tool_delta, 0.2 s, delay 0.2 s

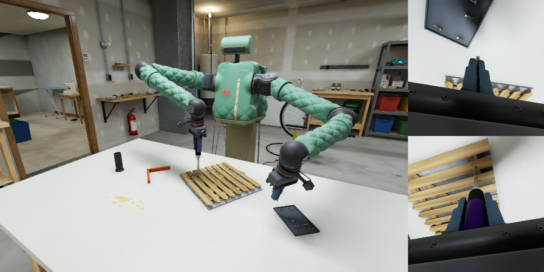R -34 370 942, 0 100 0, -45 0 89, 30. L 276 458 659, -10 96 25, -91 1 -42, 2. Base. Camera 539, 0 31 95, 100 0 0

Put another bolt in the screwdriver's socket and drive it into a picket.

R500501505501500500490 L462528504496485574502
